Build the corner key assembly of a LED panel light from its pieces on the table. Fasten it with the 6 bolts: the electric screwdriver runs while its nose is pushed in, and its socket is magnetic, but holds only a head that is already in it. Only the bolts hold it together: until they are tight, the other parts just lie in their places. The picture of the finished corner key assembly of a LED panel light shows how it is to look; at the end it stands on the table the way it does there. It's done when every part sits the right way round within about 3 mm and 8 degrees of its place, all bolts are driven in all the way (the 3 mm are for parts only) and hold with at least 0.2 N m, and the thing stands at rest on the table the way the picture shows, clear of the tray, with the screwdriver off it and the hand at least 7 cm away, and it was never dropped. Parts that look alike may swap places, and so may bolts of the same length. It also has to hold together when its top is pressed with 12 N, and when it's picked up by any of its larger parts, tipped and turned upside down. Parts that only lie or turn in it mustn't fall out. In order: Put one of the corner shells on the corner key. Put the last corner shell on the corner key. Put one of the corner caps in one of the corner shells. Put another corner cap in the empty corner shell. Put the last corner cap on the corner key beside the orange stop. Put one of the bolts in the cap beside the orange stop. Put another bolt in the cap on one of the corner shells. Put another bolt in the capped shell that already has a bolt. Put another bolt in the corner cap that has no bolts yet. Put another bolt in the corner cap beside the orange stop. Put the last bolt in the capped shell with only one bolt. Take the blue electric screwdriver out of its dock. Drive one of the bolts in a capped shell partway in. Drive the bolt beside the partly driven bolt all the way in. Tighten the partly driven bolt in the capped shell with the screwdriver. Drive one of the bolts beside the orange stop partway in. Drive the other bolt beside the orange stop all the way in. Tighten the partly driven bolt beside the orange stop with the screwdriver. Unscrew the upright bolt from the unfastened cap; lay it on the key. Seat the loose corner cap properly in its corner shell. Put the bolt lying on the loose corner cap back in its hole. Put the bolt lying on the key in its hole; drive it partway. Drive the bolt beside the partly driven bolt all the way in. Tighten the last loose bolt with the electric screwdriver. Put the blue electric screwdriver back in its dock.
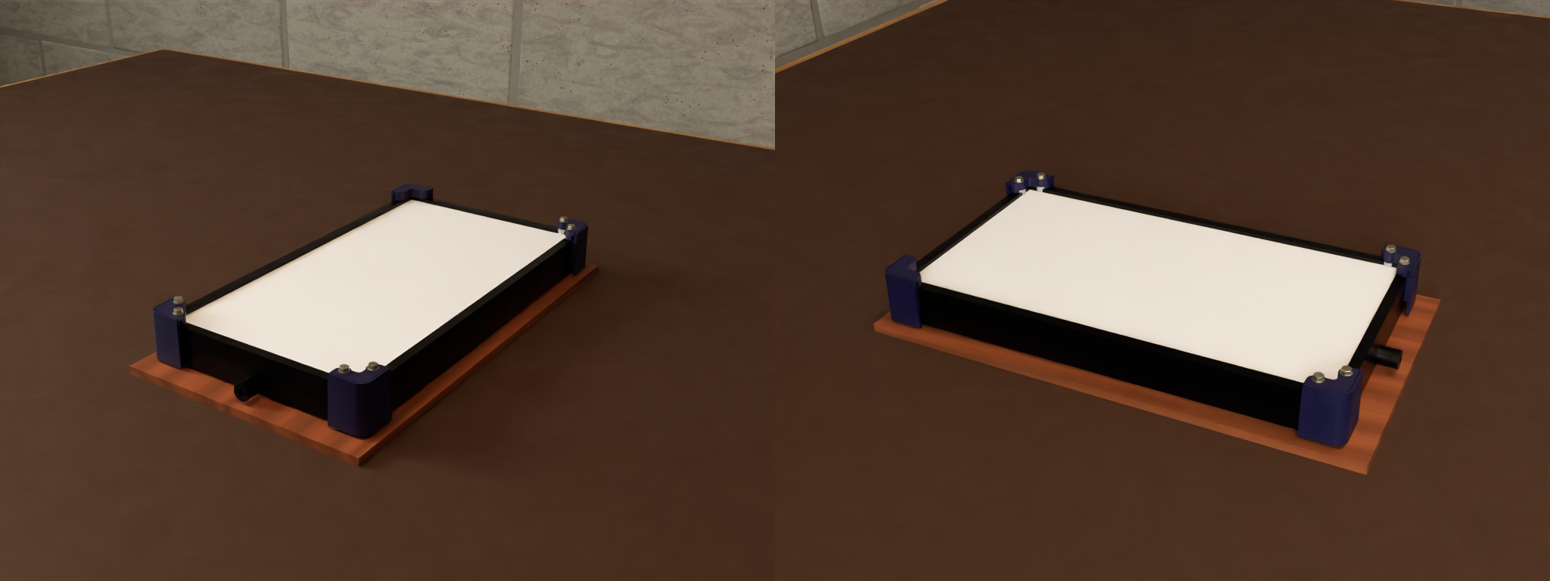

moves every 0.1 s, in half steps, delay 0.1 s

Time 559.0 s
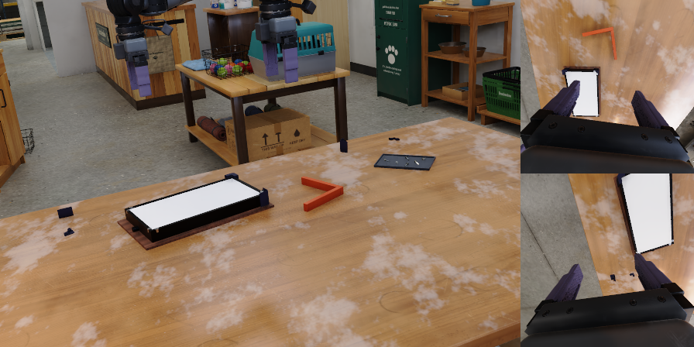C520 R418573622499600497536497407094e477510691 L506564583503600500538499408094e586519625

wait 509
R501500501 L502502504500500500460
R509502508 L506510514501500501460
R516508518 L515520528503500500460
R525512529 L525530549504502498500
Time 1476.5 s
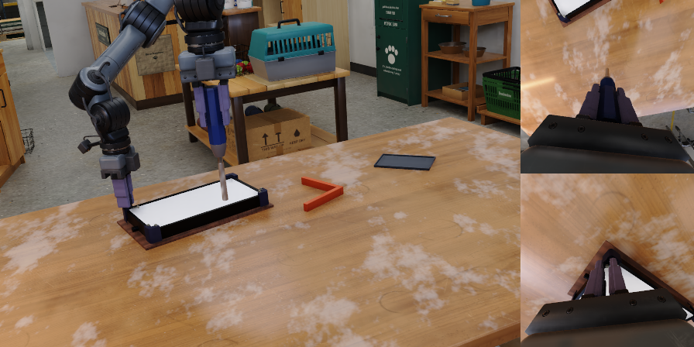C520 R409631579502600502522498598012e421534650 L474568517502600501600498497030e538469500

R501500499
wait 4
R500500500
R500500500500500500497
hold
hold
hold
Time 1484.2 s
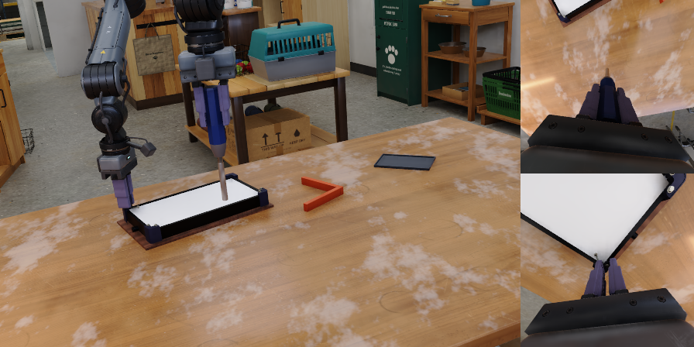C520 R408631582497600498478497402012e414515638 L474568517502600501600498497030e538469500

R501500499500548500500
R501500501500560500500
R500500500500560500500
R499500501500560500500
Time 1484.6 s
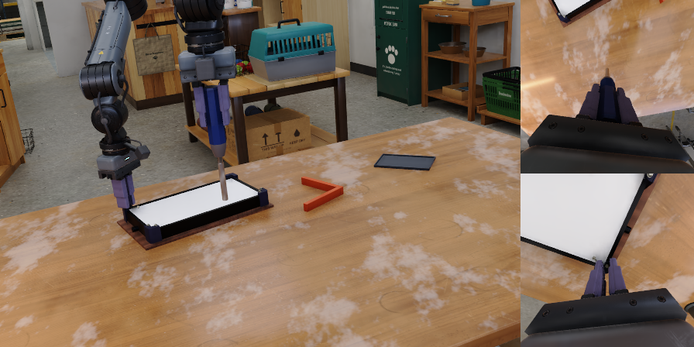C520 R409631582496600499445497416012e415517640 L474568517502600501600498497030e538469500

R500500500500560500500
R499500501500560500500
R500500500500560500500
R501500499500560500500
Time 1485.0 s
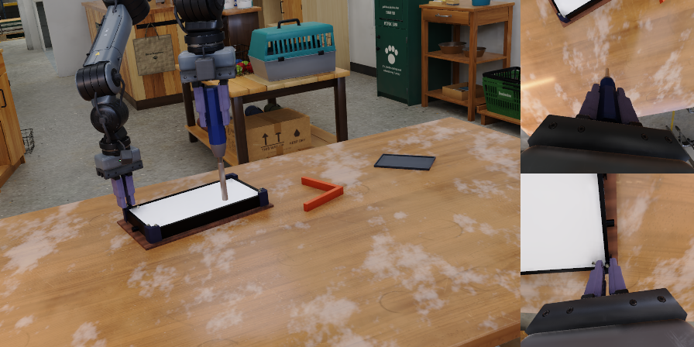C520 R410631582496600500414497450012e415520642 L474568517502600501600498497030e538469500

R501500499500560500500
R500500500500560500500
R497500500500560500500
R499500499500560500500
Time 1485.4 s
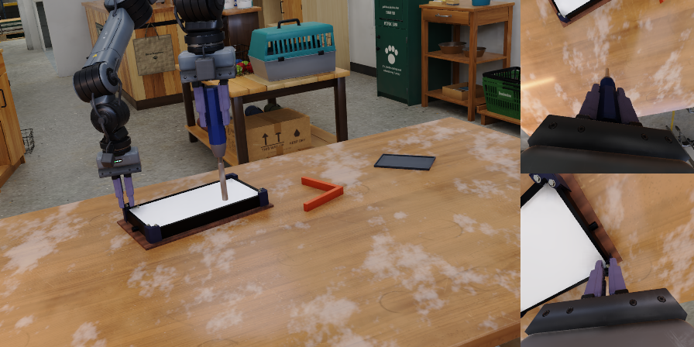C520 R410631581497600502400497494012e416523644 L474568517502600501600498497030e538469500

R500500500500560500500
R500500500500560500500
R500500500500560500500
R500500497499560501500
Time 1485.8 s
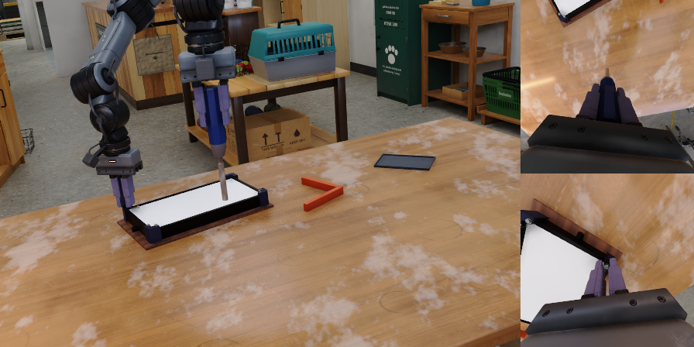C520 R410631580498600503408497539012e417526645 L474568517502600501600498497030e538469500

R500500497500560500500
R500500500499560499500
R499500499499560499500
R500500500500560500500
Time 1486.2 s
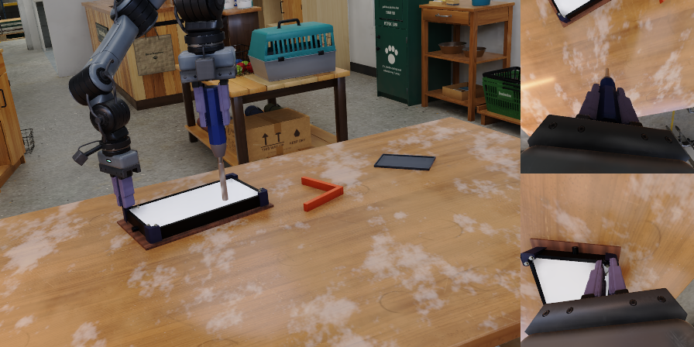C520 R410631579500600502436498577012e418529647 L474568517502600501600498497030e538469500

R501500499500558500500
R500500500500558500500
R499500501500560500500
R500500500500560500500
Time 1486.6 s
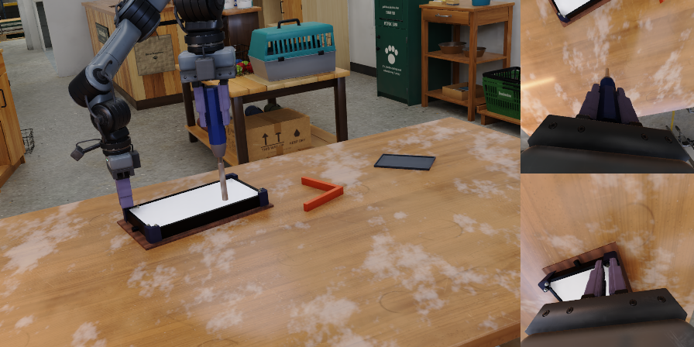C520 R410631579501600502476498597012e419531649 L474568517502600501600498497030e538469500

R501500499500560500500
R501500499500558500500
R500500500500536500500
R499500499500512500500
